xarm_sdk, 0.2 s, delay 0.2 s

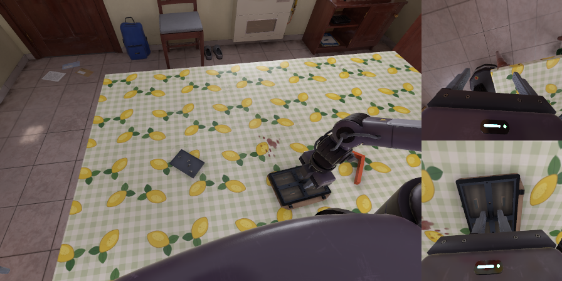R 281 -437 30, 0 0 -100, -100 10 0, 26. L 262 458 131, 1 0 -100, 86 -51 1, 98. Base. Head -20 55. Camera 120 -24 699, 54 -20 -82, -34 -94 0
right.set_servo_cartesian([280.6, -437.2, 30.2, -180.0, 0.2, -95.6])
right.set_gripper_position(201)
left.set_servo_cartesian([262.2, 458.3, 131.5, 179.6, 0.0, 59.6])
left.set_gripper_position(755)
base.move(0.0, 0.0, 0.0)
head.move(-20.1, 55.0)

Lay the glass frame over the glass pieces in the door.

right.set_servo_cartesian([281.8, -436.9, 35.7, -180.0, 0.2, -95.6])
left.set_servo_cartesian([262.7, 458.0, 131.6, 179.7, 0.0, 59.6])
base.move(-0.1, -0.2, 0.0)
